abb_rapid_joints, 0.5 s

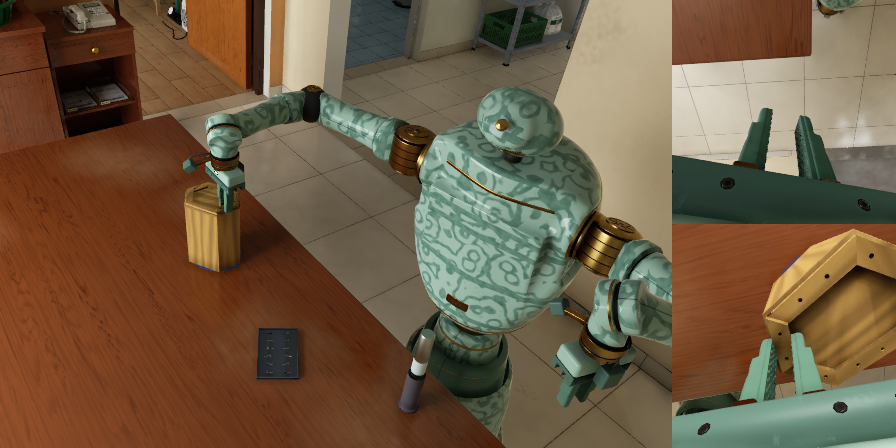R joints 104 92 -90 96 -129 116 -23, 384 -566 210, 0 -1 -100, -20 -98 1, 16. L joints 116 66 -80 111 -130 142 -126, 429 332 342, 0 0 -100, -87 49 0, 24. Torso joints 279. Base. Camera 1179 371 1133, -63 -47 -62, -65 76 9
T_ROB_R: MoveAbsJ [104.1,92.5,-90.2,96.2,-128.6,115.5,-23.4], vmax, fine, tool0;
T_ROB_R: g_MoveTo 15.9;
T_ROB_L: MoveAbsJ [115.8,65.7,-80.3,110.8,-129.8,141.7,-126.1], vmax, fine, tool0;
T_ROB_L: g_MoveTo 24.0;
Set_torso [278.8];
Set_base [0.0,0.0,0.0];

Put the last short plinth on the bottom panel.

T_ROB_R: MoveAbsJ [104.6,92.1,-88.8,96.5,-130.0,118.4,-24.3], vmax, fine, tool0;
T_ROB_R: g_MoveTo 8.8;
T_ROB_L: MoveAbsJ [115.9,65.6,-80.4,110.8,-129.9,141.7,-126.2], vmax, fine, tool0;
